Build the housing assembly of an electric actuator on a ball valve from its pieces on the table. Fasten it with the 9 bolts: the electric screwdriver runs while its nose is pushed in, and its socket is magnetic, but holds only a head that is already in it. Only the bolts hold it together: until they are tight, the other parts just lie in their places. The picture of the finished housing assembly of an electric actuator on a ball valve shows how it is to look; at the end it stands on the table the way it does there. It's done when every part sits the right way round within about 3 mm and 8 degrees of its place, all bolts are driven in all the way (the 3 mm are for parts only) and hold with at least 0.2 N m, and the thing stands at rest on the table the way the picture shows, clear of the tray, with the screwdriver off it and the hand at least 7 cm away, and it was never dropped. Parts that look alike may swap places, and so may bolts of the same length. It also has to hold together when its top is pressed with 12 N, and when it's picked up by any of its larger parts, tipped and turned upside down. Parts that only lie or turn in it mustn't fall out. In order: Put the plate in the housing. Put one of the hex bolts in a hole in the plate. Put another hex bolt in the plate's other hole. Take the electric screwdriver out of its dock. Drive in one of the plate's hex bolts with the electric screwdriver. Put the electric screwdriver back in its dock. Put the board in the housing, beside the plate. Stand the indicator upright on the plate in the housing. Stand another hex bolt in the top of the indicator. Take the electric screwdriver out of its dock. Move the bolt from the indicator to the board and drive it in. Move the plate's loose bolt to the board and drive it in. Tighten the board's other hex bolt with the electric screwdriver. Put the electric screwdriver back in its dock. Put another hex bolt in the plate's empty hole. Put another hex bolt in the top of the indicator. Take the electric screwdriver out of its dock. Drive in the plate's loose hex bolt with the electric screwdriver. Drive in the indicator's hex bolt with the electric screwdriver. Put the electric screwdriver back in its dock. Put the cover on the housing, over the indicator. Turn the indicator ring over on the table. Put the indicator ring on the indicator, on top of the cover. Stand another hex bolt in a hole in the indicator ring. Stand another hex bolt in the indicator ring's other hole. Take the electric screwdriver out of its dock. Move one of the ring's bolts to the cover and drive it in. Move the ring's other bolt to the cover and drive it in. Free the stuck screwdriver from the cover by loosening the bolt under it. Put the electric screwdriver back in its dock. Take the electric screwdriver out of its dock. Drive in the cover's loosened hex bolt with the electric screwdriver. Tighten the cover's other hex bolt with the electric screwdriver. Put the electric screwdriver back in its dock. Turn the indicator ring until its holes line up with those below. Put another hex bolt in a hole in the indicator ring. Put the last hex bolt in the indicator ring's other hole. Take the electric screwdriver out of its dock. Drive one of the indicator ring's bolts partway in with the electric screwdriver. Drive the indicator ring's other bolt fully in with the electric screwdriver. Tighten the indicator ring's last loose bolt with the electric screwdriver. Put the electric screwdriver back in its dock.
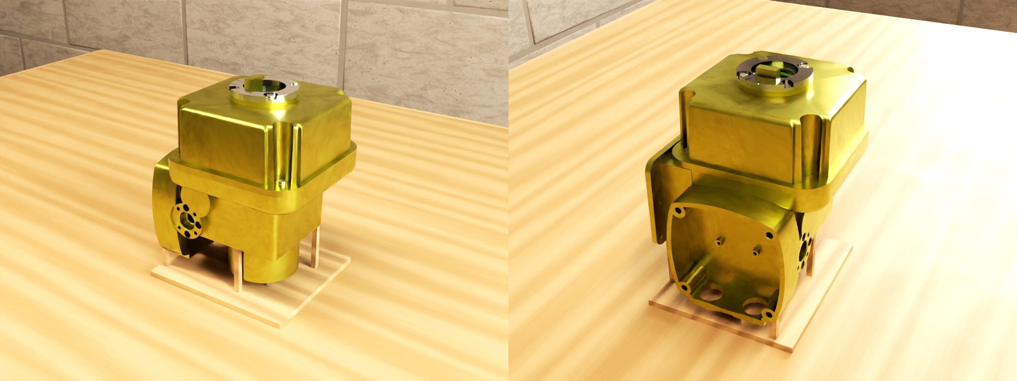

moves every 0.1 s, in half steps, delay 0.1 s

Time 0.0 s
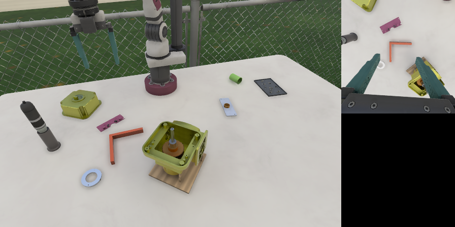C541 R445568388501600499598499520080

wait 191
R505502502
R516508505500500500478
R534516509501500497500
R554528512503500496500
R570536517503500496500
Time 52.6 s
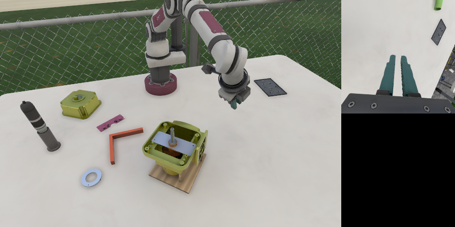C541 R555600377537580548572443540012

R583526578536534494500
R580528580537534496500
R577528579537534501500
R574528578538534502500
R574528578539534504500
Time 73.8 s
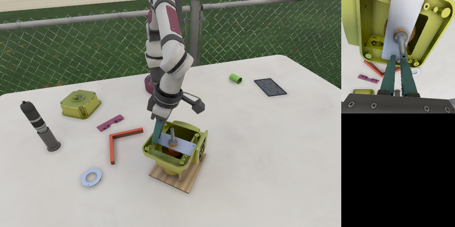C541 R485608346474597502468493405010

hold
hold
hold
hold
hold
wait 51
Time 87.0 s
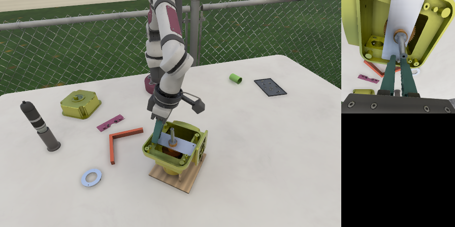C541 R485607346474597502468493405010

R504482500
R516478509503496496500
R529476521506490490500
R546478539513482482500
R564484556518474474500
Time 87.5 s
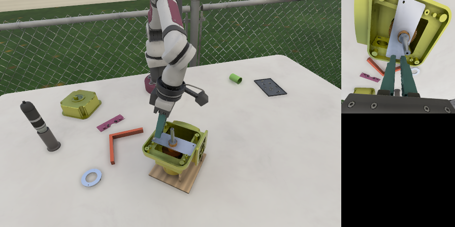C541 R489602349478598503473497404010

R578494569520470469500
R587502576520468466500
R588508579521468464500
R587510580521470464500
R586512583519472464500
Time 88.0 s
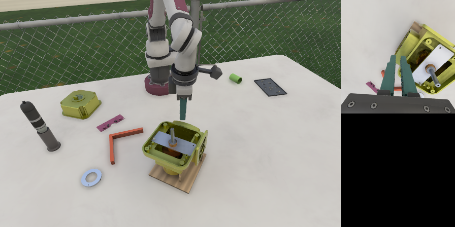C541 R510602367503599517503517401010

R584514584519474464500
R586516583519474464500
R584518580518476465500
R584518580516478466500
R582516581516482466500
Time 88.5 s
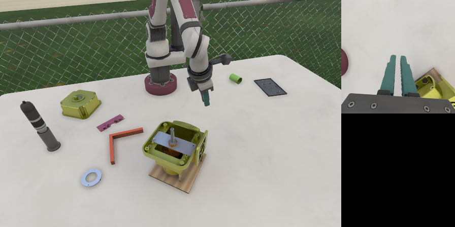C541 R532606388526590534532526409010

R584514580514484467500
R585516577512484468500
R582516576512486468500
R580516577511488469500
R581518579510490472500
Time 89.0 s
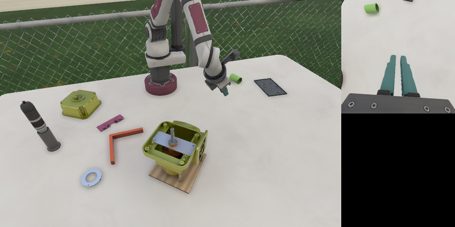C541 R554610409542576549551524418010

R584522580511492474500
R584524580509494475500
R584522580507496476500
R583522578506498477500
R582520576505498479500
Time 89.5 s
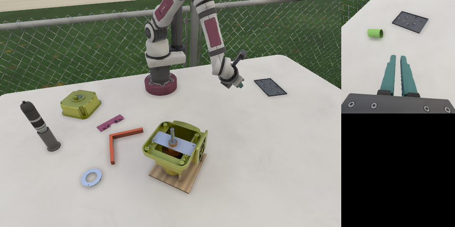C541 R576616429554562557561517423010

R581522574503500480500
R580522573502502483500
R578522574500502484500
R578524574499502485500
R579524575498504488500
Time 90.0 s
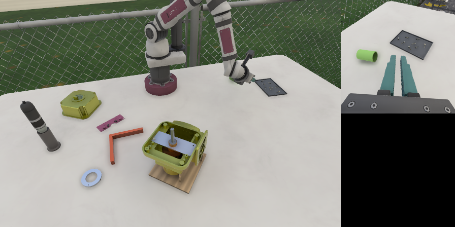C541 R597621449562553558564509424010

R578522574499504489500
R574524569497504490500
R567526561495506491500
R552528549
R537530535496504497500
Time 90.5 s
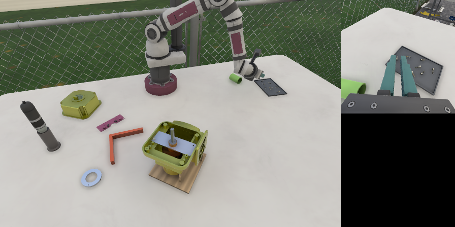C541 R616628467568549555562502422010

R521528518
R508520507
R500512500
hold
hold
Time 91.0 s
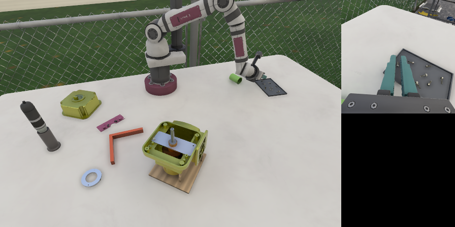C541 R619633470569549553561500421010

hold
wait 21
R502504499500502500500
R502508499500504500500
R500514500500506500500
R500518500500506500500
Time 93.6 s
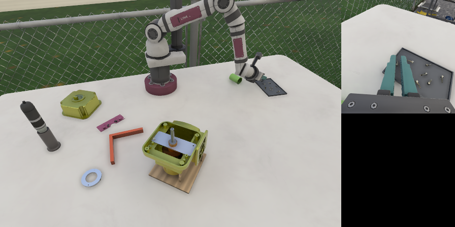C541 R619634470570549551559500419010

R500518500
R499514498499502498500
R497512499
R500508500500502500500
hold
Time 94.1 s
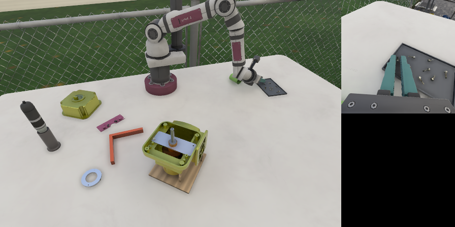C541 R619638470572549550557500418010

hold
hold
R498502501500500500490
hold
hold
hold
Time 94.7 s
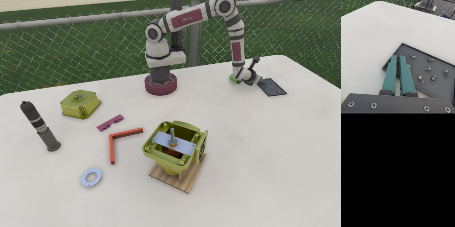C541 R619638470572549550557500418006

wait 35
R500498500
R500492500
R496484497497498499500
R489474488494496497500
R478468471489492492500
R464466451482488487500
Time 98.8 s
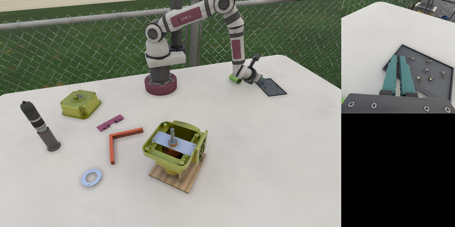C541 R618634468572549549558496419006

R452468433475484484500
R443470420469480480500
R439472412466478480500
R438474411464478481500
R439472412463478482500
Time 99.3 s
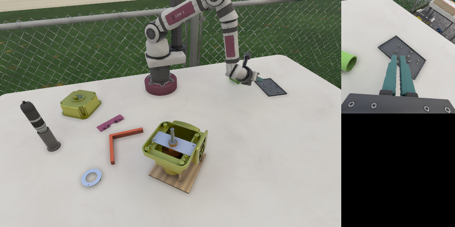C541 R604626449572550547567467433006

R443470412461478482500
R447470410460480485500
R447472406459480488500
R443472403459480491500
R442470402459480491500
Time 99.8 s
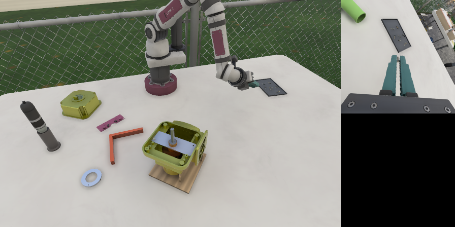C541 R589618425572556542570438463006

R442468402459480492500
R442466402459480495500
R442468402458480498500
R442468402456480499500
R440470401457480500500
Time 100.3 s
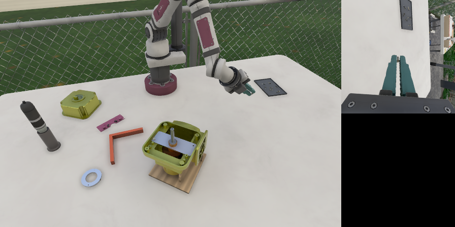C541 R574609400568565532569428501006

R438470402458482502500
R437472404457482505500
R432474407457480509500
R426476410458480511500
R423476412459480513500
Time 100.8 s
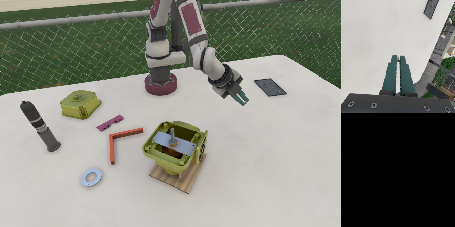C541 R557602375561577517568438539006

R420478416459482517500
R415482419460482519500
R411488423463482520500
R405490426465482524500
R405492429467482527500
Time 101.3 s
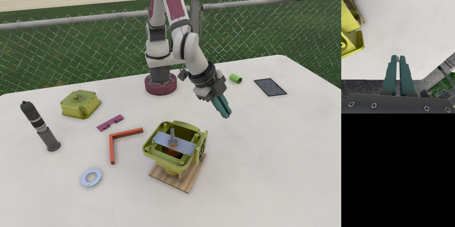C541 R535597355548588499565465567006

R403496434470484528500
R410504444475486525500
R429514457479490520500
R453522471485494515500
R474528485491496509500
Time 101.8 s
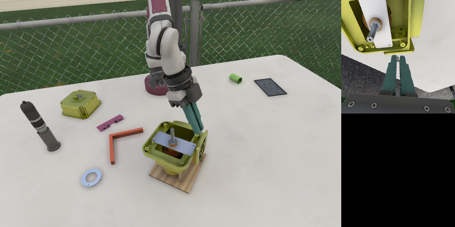C541 R514598341531594483560494580006

R490526494
R497518499
R500510500
hold
hold
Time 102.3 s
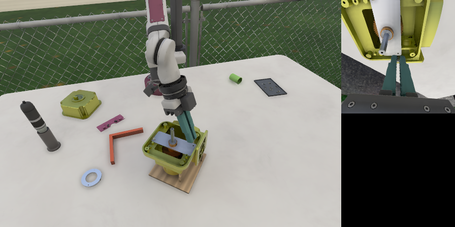C541 R512603340529594481559498581006

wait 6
R500504500
R498510501
R497512499
R499510498
R502508499
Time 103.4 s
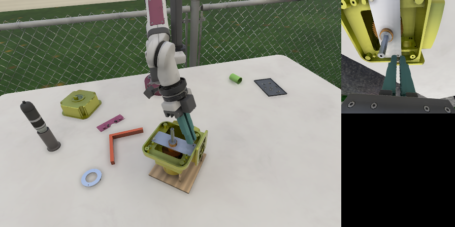C541 R511605340529594481559498581006

R502506499
hold
R499502498
R500502500
R501502502
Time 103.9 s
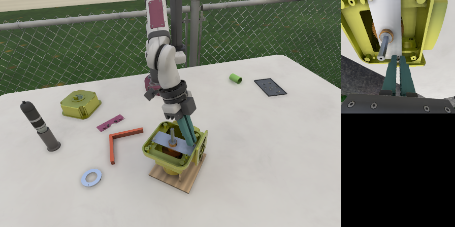C541 R512606339529594481559498581006

R500502504
R497502504
hold
R496502497
R499502498
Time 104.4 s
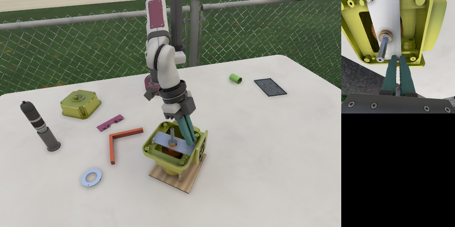C541 R512606340529594481559498581006

R501500497
R500500500
hold
R501502502
hold
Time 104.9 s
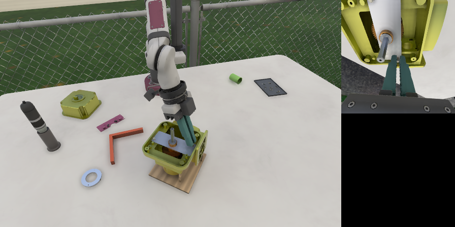C541 R512606340529594481559498581006

R500502500
hold
hold
hold
hold
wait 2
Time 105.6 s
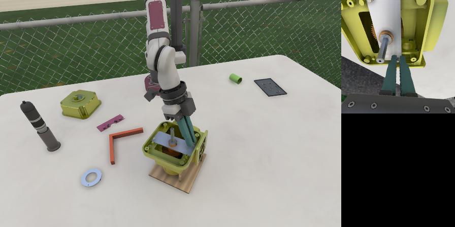C541 R512607340529594481559498581006

hold
hold
R500502500
hold
R501504502
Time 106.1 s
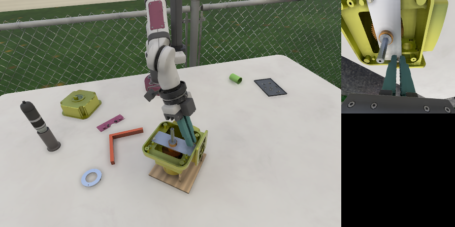C541 R512607340529594481559498581006

hold
R500502500
R500502500
hold
R500502500
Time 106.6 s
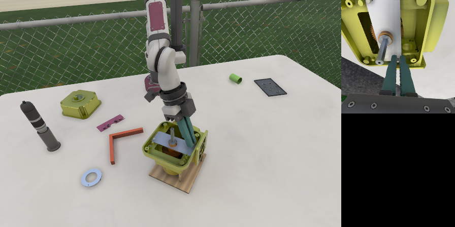C541 R512608340529594481559498581006

hold
hold
hold
hold
R500500500500500500515
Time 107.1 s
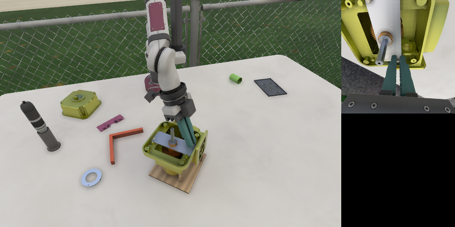C541 R512608340529594481559498581006

R500500500500500500504
hold
hold
hold
hold
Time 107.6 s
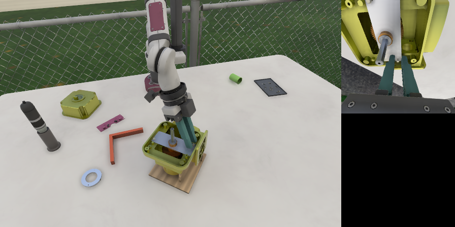C541 R512608340529594481559498581010

hold
hold
hold
hold
hold
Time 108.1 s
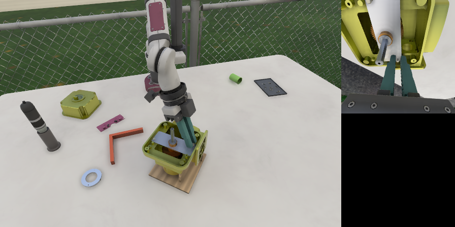C541 R512608340529594481559498581010

hold
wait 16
R500498500
R499494503
R497488504
R496482502
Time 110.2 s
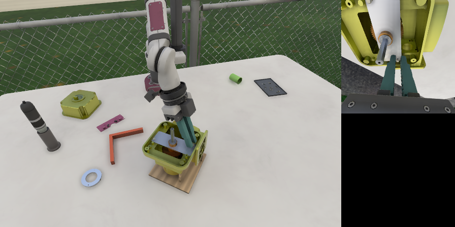C541 R511607340529594481559498581010

R491470500500502500540
R482456501501506502540
R470442500501512502540
R455432497502520504540
R435432494505530504500
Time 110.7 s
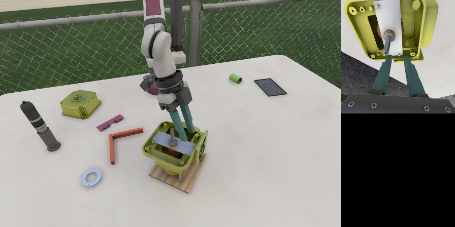C541 R507596340527594480564498577041

R417442493505538504500
R401454494503544505500
R393468499504548507500
R386482505504552507500
R385496510501554506500
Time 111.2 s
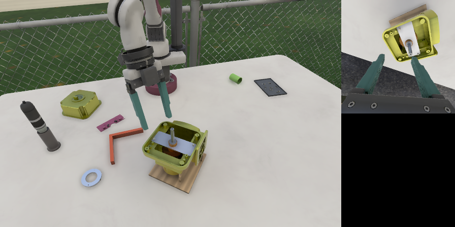C541 R483583339515596475588499548060

R383506515501552506500
R384514522501552506500
R389520526499552507500
R391524529497552506500
R391528534497552506500
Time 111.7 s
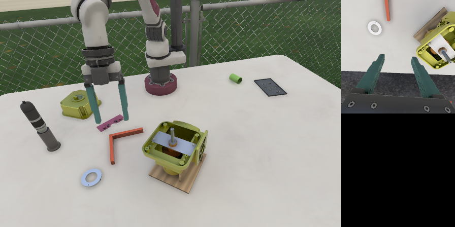C541 R453586344498596472600503503060

R393532537497554506500
R395532541496552505500
R397532545495552503500
R400532547493552504500
R405536551494552506500
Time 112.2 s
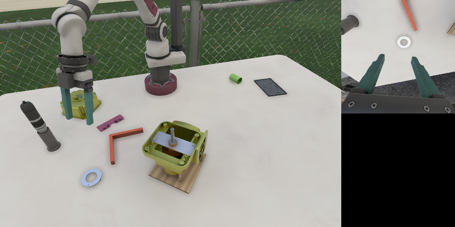C541 R426594354483595473590504458060

R408540557491550505500
R410542560491550505500
R412540561491550505500
R420536557490546503500
R429528545492536502500
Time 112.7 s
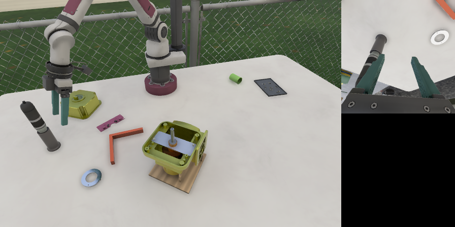C541 R402604369469592476563501422060

R440524528495526503500
R457516512497516504500
R473510501
R486504496
hold
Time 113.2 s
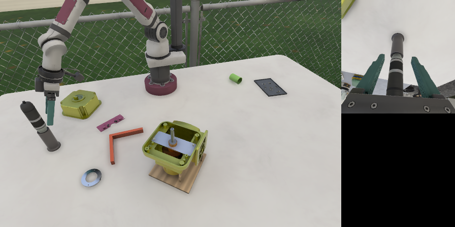C541 R390608373464591479549499413060

hold
hold
hold
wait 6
R496502497
R488506495
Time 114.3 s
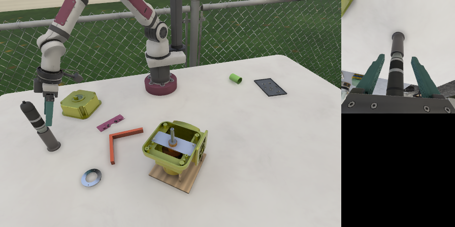C541 R390608373464591479549499413060

R482508492
R477508492
R474508489
R473506487
R478504489
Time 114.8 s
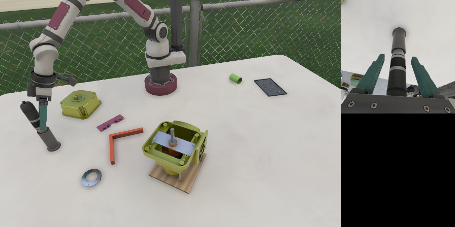C541 R384611371464591479549499413060

R484502491
R489500492
R493498495
hold
hold
